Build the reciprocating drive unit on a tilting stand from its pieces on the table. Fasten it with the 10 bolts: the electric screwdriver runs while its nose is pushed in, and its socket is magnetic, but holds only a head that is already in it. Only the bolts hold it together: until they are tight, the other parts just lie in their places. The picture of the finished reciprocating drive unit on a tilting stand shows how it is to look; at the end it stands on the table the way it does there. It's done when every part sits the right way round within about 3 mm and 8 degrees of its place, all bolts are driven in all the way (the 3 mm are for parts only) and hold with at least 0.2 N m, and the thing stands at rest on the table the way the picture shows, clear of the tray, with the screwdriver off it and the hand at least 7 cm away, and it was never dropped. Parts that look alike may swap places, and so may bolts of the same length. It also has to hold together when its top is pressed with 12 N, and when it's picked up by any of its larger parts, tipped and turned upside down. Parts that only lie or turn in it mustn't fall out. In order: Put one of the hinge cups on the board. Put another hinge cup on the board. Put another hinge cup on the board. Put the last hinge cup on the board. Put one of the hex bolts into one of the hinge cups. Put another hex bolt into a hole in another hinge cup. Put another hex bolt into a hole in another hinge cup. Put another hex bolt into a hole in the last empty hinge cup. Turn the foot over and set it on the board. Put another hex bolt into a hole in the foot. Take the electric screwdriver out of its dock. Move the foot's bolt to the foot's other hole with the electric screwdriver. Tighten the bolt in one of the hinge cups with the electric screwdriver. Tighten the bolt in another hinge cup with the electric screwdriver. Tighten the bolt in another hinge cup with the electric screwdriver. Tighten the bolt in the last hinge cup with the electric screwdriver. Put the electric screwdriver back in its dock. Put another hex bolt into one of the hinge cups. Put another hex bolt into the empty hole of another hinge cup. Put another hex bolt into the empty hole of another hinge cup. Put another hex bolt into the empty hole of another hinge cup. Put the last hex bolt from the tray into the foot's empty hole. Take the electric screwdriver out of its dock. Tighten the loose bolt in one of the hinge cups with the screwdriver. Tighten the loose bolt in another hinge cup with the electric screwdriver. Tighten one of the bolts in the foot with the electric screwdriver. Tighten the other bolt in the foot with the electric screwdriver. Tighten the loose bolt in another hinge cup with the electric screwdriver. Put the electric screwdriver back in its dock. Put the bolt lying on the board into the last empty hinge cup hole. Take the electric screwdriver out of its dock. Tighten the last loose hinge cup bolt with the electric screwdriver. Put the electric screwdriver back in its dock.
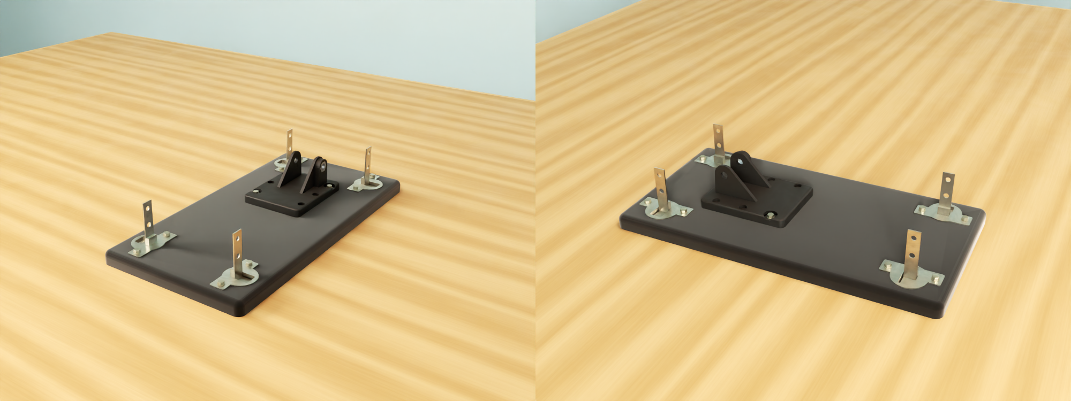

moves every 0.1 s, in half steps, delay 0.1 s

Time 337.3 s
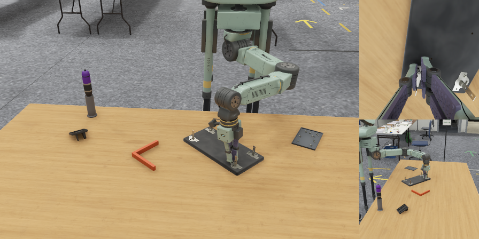C531 R549689500510599500564493577006e609633561

R502502500
R502500500
R502502500
R500504500
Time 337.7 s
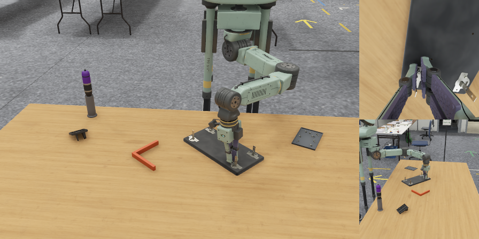C531 R549689500510599500564493577006e609633561

R500506500
R500506500
R500506500
R500504500
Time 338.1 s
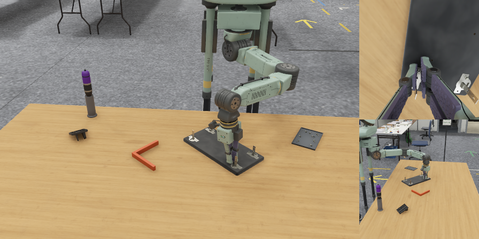C531 R549690500510599500564493577006e609634561

R500504500
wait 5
Re439698512
hold
hold
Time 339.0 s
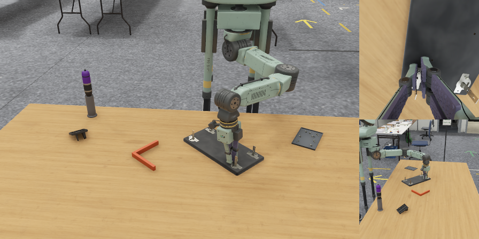C531 R547689500510599498566495575006e604652561

hold
R504512501501500496500
hold
hold
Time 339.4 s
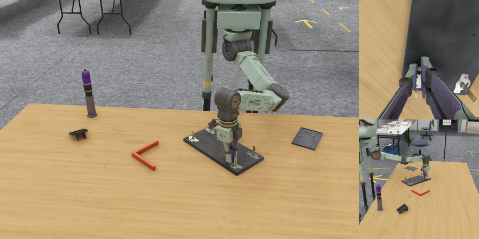C531 R549690500510600499564494576005e602658562

hold
hold
hold
R506510501
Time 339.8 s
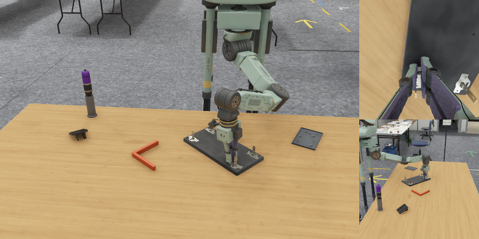C531 R549690500510600500564494576005e602658562

R509506504
R509506504
hold
R502500499
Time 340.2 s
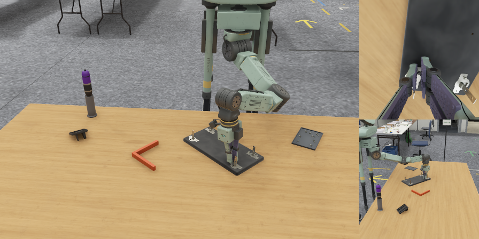C531 R550691501510599500564494576005e603659563

R500498498
hold
R502502500
R502504500
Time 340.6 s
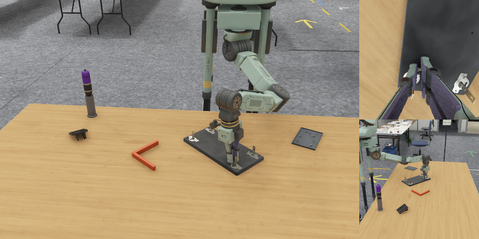C531 R550690501510599500564493576005e603659563

R500504500
R500504500
R498504500
R500504500
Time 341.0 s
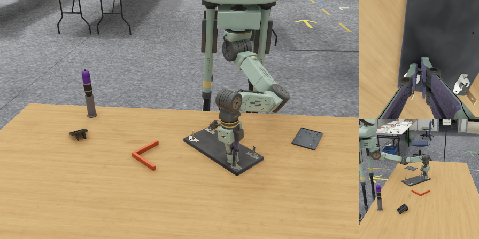C531 R550691501510599500564494576005e603659563

hold
hold
hold
hold
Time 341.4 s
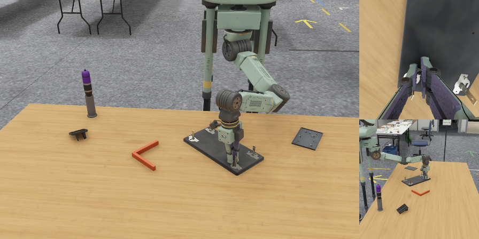C531 R550691501510599500564494576005e603659563

hold
hold
hold
hold
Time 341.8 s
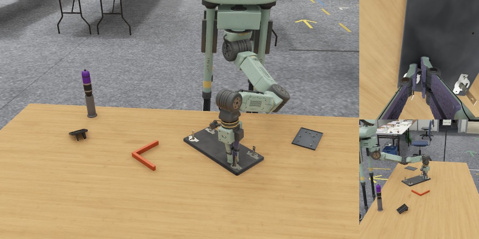C531 R550691501510599500564494576005e603659563

hold
hold
hold
hold
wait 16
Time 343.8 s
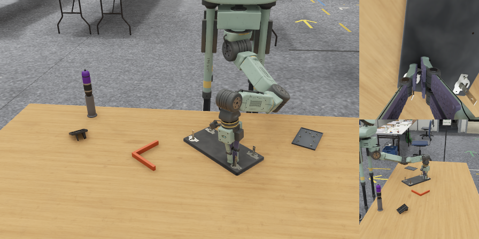C531 R550691501510599500564494576005e603659563

hold
hold
hold
hold
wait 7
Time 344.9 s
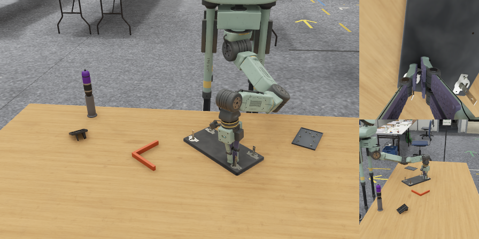C531 R550691501510599500564494576005e603659563

hold
hold
hold
hold
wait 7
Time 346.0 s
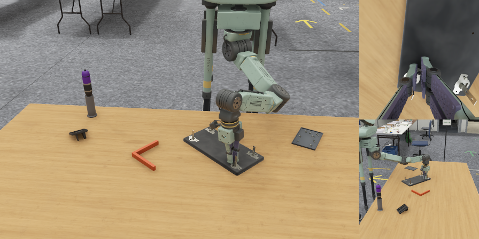C531 R550691501510599500564494576005e603659563

hold
hold
hold
hold
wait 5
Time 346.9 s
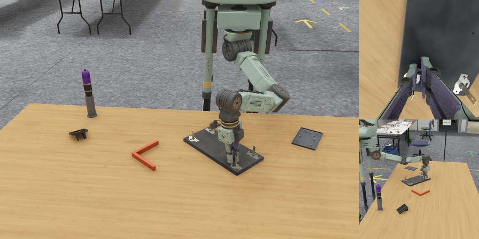C531 R550691501510599500564494576005e603659563

hold
hold
hold
hold
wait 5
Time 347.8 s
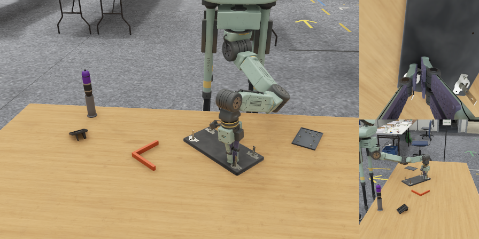C531 R550691501510599500564494576005e603659563

hold
hold
hold
hold
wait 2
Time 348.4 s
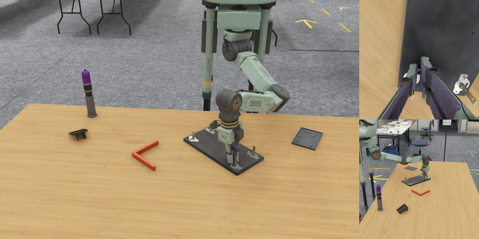C531 R550691501510599500564494576005e603659563

hold
hold
hold
hold
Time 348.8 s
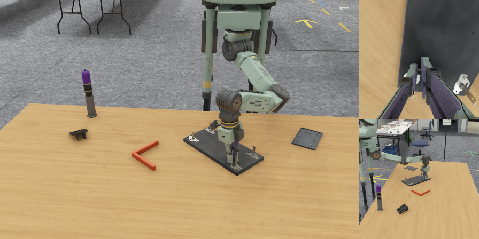C531 R550691501510599500564494576005e603659563

hold
hold
hold
R498502500e504490499
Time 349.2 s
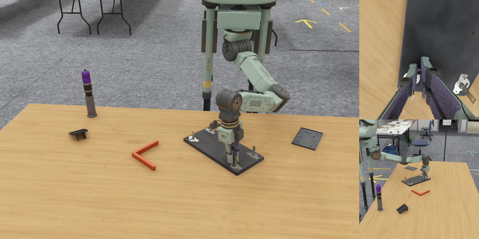C531 R550691501510599500564494576005e603659563

R498500500
Re507480498
R498498500
R497498497e507480496
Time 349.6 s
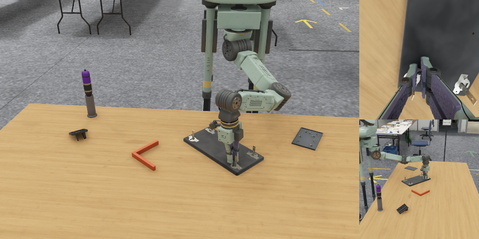C531 R550691501510599500564493576005e604656563

R497496497
R498496500e507480496
R498496500
R498500500e507480498
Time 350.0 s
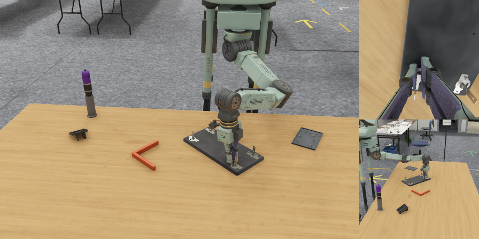C531 R549690500510599500564493576005e605653562

hold
hold
hold
hold
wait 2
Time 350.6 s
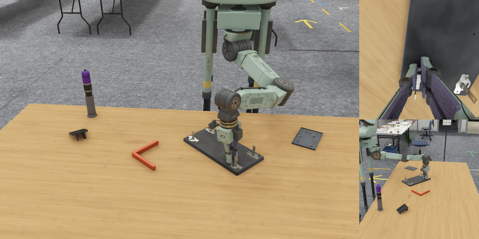C531 R549690500510599500564493576005e606651562

hold
hold
hold
hold
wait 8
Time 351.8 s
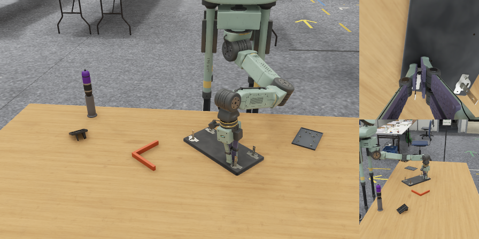C531 R549690500510599500564493576005e606651562

hold
hold
hold
hold
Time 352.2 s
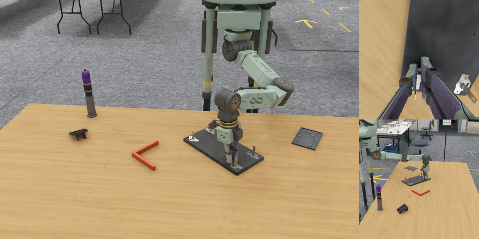C531 R549690500510599500564493576005e606651562

hold
hold
hold
hold
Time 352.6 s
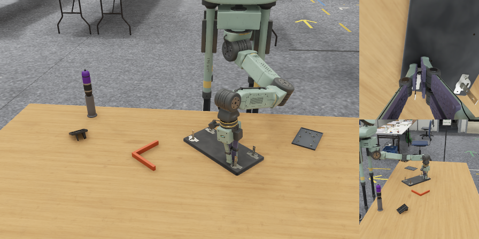C531 R549690500510599500564493576005e606651562

hold
hold
hold
hold
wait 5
